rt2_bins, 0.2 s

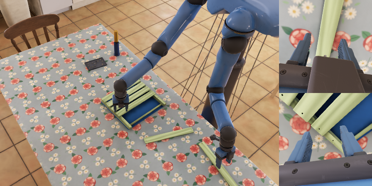R 602 49 85, -1 -9 -100, -99 16 -1, 58. L 147 534 57, -4 20 -98, 98 21 0, 58. Base. Camera 818 1112 1414, -20 -64 -74, -96 27 2

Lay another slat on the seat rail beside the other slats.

0 128 128 128 128 128 128 97 130 124 126 120 127 128 97 128 128 128
